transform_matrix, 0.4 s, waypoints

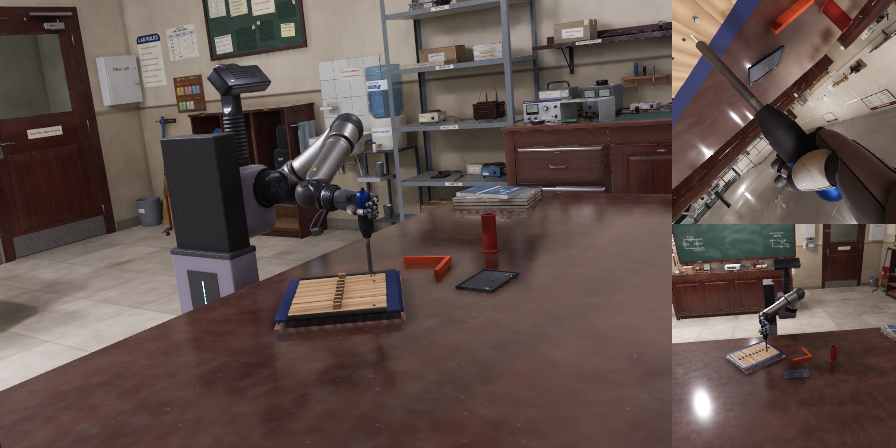R -186 -641 205, -59 -80 -15, 81 -59 -3, 0, tips 13 48 98, 19 42 100, 4 32 101, -10 37 96. Base. Camera -1496 -1586 526, 76 61 -20, 60 -79 -11
matrix: 0.061 0.807 -0.588 -0.186 0.140 -0.590 -0.795 -0.641 -0.988 -0.034 -0.149 0.205; gripper: 0.000; thumb: 0.013 0.048 0.098; index: 0.019 0.042 0.100; middle: 0.004 0.032 0.101; ring: -0.010 0.037 0.096
base: 0.000 0.000 0.000

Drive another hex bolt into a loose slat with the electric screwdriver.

matrix: 0.044 0.806 -0.590 -0.190 0.129 -0.591 -0.797 -0.645 -0.991 -0.041 -0.130 0.198; thumb: 0.023 0.065 0.088; index: 0.017 0.032 0.095; middle: 0.004 0.029 0.099; ring: -0.009 0.037 0.095
